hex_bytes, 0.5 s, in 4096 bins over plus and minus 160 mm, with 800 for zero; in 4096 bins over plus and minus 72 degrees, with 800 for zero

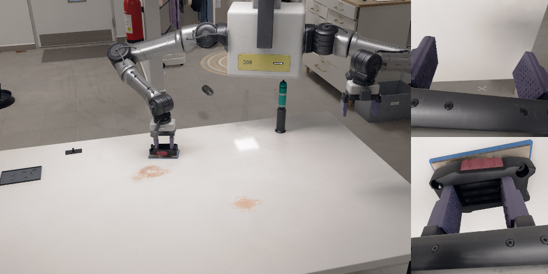R -183 900 1665, 1 100 0, -100 1 5, 50. L 510 672 1455, 0 100 0, 100 0 -2, 94. Base. Camera 948, -1 46 89, 100 2 0

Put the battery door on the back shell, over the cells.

80482A77A800800824B91800800800800800800000800800800
